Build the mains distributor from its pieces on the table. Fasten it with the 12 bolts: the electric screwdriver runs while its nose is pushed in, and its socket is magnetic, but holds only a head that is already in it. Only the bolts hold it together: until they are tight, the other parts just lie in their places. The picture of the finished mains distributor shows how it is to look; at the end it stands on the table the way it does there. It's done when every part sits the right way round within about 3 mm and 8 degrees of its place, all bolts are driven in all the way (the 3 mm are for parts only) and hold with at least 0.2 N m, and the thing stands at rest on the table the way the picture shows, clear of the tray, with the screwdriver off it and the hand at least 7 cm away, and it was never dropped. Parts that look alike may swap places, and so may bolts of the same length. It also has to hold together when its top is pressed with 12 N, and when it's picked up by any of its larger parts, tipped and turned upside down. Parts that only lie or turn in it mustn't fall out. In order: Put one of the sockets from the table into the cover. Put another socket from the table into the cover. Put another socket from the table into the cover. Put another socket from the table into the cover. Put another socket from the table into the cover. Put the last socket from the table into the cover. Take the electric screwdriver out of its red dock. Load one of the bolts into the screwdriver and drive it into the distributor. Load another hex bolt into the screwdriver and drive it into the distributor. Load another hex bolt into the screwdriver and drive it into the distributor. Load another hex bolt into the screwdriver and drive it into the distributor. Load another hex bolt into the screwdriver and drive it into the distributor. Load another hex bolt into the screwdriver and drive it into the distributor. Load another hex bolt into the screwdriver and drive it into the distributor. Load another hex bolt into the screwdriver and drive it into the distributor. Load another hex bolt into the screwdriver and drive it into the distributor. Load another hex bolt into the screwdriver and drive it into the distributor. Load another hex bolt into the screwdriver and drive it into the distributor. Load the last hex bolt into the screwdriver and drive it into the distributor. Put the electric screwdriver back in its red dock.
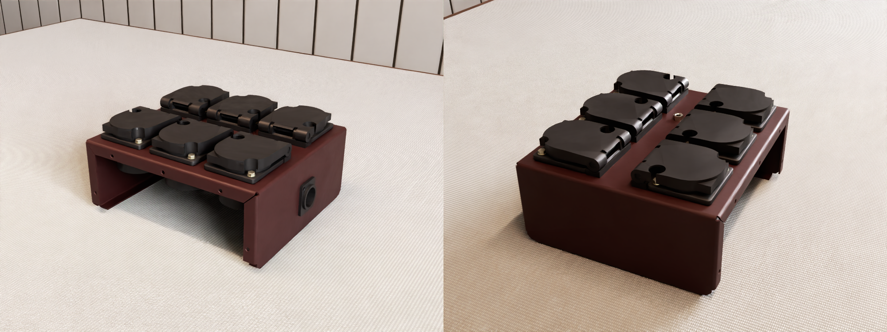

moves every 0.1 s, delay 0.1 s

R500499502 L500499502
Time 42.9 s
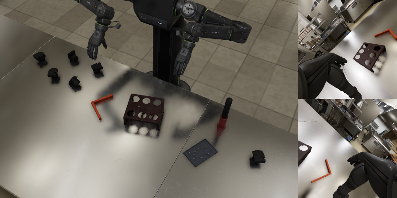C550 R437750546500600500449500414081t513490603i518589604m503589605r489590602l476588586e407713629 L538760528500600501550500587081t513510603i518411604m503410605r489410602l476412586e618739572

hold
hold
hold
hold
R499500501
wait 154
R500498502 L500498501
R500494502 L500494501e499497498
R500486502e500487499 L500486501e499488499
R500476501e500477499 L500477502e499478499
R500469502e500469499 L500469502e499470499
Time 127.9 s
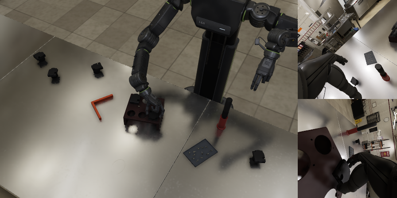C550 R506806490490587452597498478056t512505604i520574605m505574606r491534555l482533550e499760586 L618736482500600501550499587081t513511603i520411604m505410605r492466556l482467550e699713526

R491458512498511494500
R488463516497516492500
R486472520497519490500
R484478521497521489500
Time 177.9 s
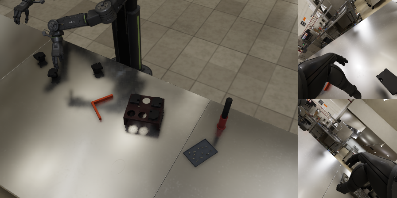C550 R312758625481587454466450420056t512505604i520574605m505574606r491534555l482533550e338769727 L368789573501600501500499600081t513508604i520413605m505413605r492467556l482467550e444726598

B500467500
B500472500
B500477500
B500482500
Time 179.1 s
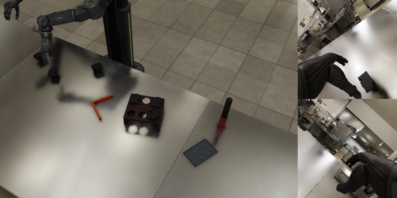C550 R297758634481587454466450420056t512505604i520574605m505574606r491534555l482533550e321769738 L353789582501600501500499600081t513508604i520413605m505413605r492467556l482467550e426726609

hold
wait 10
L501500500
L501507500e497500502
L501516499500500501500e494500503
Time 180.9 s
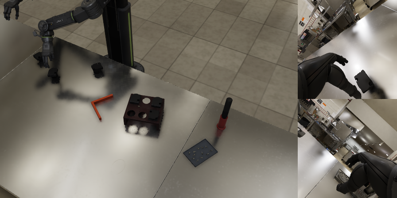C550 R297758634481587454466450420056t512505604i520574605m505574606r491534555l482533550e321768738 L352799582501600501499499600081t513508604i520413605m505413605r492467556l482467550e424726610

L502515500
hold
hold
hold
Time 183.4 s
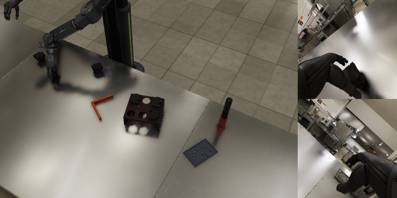C550 R297758634481587454466450420056t512505604i520574605m505574606r491534555l482533550e320769738 L352818581500600499500501600081t513508604i520413605m505413605r492467556l482467550e419739617

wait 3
Lt500496501i500504501m500504500
Lt500497501i500503501m500502500
L502499501t500492502i500505501m500504500r500499498l501500498
Lt500487502i499508501m500506500r500500497
Lt500486502i499508501m500507500l501500498
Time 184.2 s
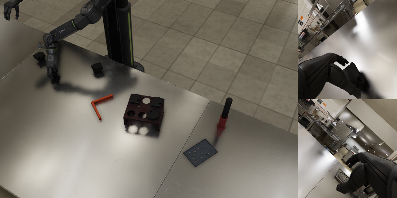C550 R297758634481587454466450420056t512505604i520574605m505574606r491534555l482533550e320769737 L352818581500600499500501600075t513504605i520417606m505416605r492466555l482467550e419739617

Lt500489501i500506500m500506500r500500498l500500498
Lt500511498i501496499m500501500r500500502l500501502
Lt500511498i500495499
Lt500502500i500498500m500504500r500500502l500500501
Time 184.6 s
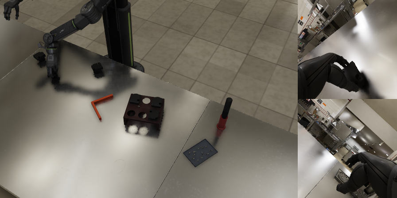C550 R297758634481587454466450420056t512505604i520574605m505574606r491534555l482533550e320769737 L353818581500600499500501600061t512496607i520423606m505422605r492467553l482467548e420739617

Lt500490501i500504501m500507500r500499498l500500498
Lt501486501i500507500m500508499r500500497
Lt501489500i500505500l501500498
Lt500492500i500503500m500506499r500500498l501500498
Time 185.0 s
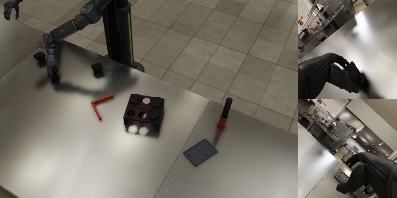C550 R297758634481587454466450420056t512505604i520574605m505574606r491534555l482533550e320769737 L353818581500600499500501600058t513496606i520424606m505426605r492466553l482467548e420739617

Lt499492499i500504500m500508499r500500498
Lr500500498l500500498
Lt499491499r500500498l500500498
Lt500489499i500504499m500508499r500500498
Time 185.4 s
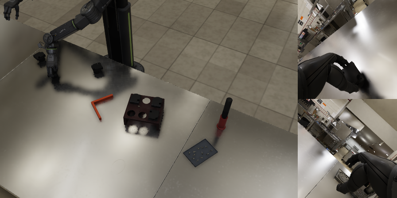C550 R297758634481587454466450420056t512505604i520574605m505574606r491534555l482533550e320769737 L353818581500600499500501600055t513495606i520426606m505428605r492467551l483467546e420739617

Lt500488499m500509499r499499498l500499499
Lt500487499i500505500m500510499l500499499
Lt500486499i499506500m500511499
Lr500499499l500499499
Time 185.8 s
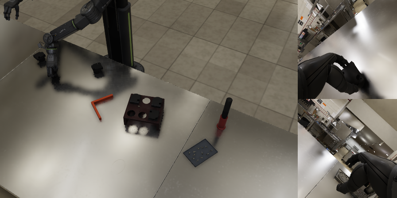C550 R297758634481587454466450420056t512505604i520574605m505574606r491534555l482533550e320769738 L353818581500600499500501600055t512495605i520427605m506428605r492466548l482467544e420739617

L502494501
L502485501t501485499i500505500r500499499
L504472500r500499499l500499499
L508458497
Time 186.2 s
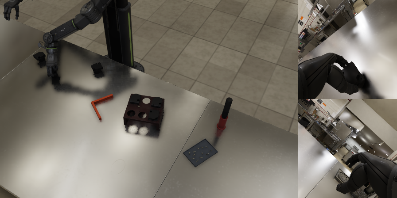C550 R297758634481587454466450420056t512505604i520574605m505574606r491534555l482533550e320769738 L353817581500600499500501600054t512495605i520428605m506429605r492465548l482466543e420738616

L517450493500501499500t500485499
L530449487e533464472
L542457481500502498500e539459472
L552469476500503498500e544462475
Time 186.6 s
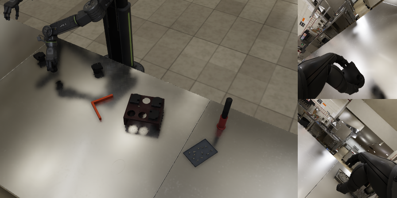C550 R297758634481587454466450420056t512505604i520574605m505574606r491534555l482533550e320769738 L357803579500600499501501600054t513495605i520428605m506429605r492464547l482465542e428729608

L558479473501503497500
L561484472501503497500
L563486472501503497500e554483488
L563487473500503497500
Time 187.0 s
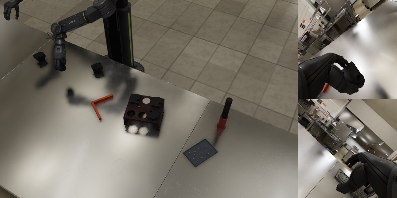C550 R297758634481587454466450420056t512505604i520574605m505574606r491534555l482533550e320769737 L374794571502600499504501600054t513495605i520428605m506429605r492464547l482465542e444718601

L563487473500503497500
L564489473500503497500
L564488472500502497500
L564487473500502497500m499510498
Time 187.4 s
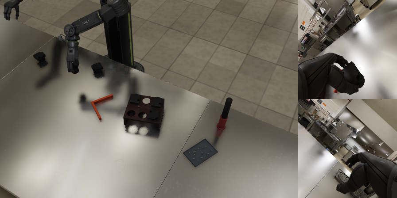C550 R297758634481587454466450420056t512505604i520574605m505574606r491534555l482533550e321768738 L395790561505600498508501600054t513495605i520428605m506429605r492464547l482465542e463713599

L563487473500503497500
L561486473500503498500
L561487473500503498500e542492512
Re498502497 L561488473500503497500
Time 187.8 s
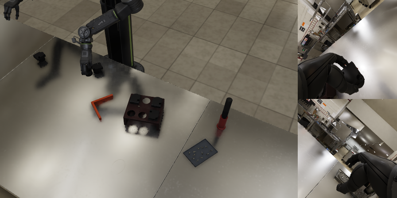C550 R297758634481587454466450420056t512505604i520574605m505574606r491534555l482533550e321768738 L416786552508600498511501599054t513495605i520428605m505430605r492464547l482465542e481711601

L562488473500503497500t499485499e535493514
Re497505497 L562489472499503497500
L562488472499502497500e529495514
Re499502498 L562489473499502497500
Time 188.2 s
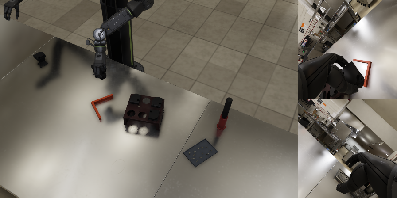C550 R297758634481587454466450420056t512505604i520574605m505574606r491534555l482533550e321768738 L437782542511599498515500599054t512495605i520428605m505430605r492464547l482465542e494709606

L562488473499503497500e522497513
L562488473
L560487474500503498500
L556487475500502498500
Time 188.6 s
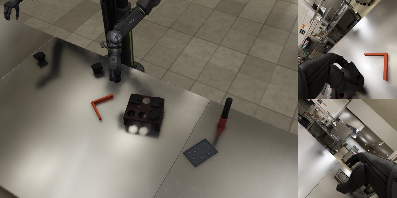C550 R297758634481587454466450420056t512505604i520574605m505574606r491534555l482533550e321768738 L457779533514599497518500598054t512495605i520428605m505430605r492464547l482465542e503709611

L548489479499502498500
L537491485499502498500
L524494491
L512495496
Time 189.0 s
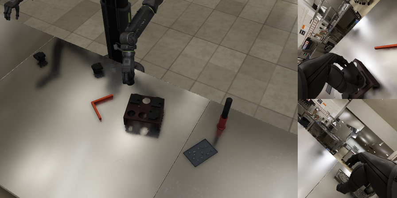C550 R297758634481587454466450420056t512505604i520574605m505574606r491534555l482533550e321768738 L474775525515599497520500598054t512495605i520428605m505430605r492464547l482465542e506709613

hold
hold
hold
L500499502
hold
